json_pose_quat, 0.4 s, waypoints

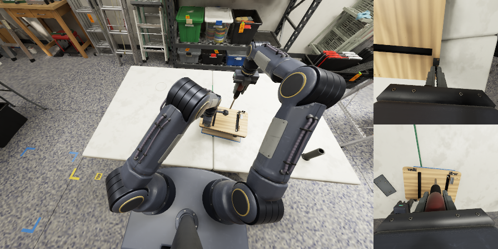R 598 -236 294, -1 1 -100, 0 -100 -1, 35. L 473 -78 119, 0 0 -100, -98 19 0, 4. Base. Camera 42 5 798, 52 5 -85, 10 -100 0
{"right": {"position": [0.598, -0.236, 0.294], "rotation": [0.004, -1.000, 0.002, 0.003], "gripper": 0.035}, "left": {"position": [0.473, -0.078, 0.119], "rotation": [0.001, 0.636, -0.772, -0.001], "gripper": 0.004}, "base": [0.000, 0.000, 0.000]}

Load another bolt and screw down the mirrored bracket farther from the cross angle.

{"right": {"position": [0.598, -0.236, 0.295], "rotation": [0.004, -1.000, 0.003, 0.005], "gripper": 0.000}, "left": {"position": [0.477, -0.076, 0.113], "rotation": [0.001, 0.634, -0.773, -0.001], "gripper": 0.000}}
